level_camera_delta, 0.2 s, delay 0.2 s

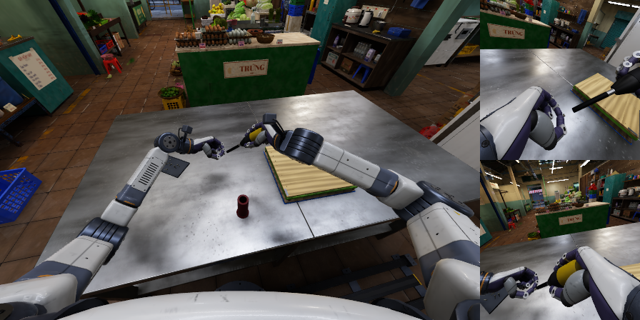R 31 370 428, -68 69 26, 23 -13 96, 27, tips 16 24 124, 24 66 125, 6 66 125, -10 43 56, -22 42 51. L -69 485 462, 75 62 -25, -28 -5 -96, 0, tips 18 -41 106, 19 -53 108, 6 -44 69, -10 -41 62, -22 -40 56. Base. Head 0 48. Camera 596, 0 74 67, 100 0 0

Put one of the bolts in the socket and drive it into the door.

R500499500500500500485t504529490i498487495m500488495r500500500l501499501 L502496500499499500501t500497498i501504498m500500498r500500497l500500498 B500500500
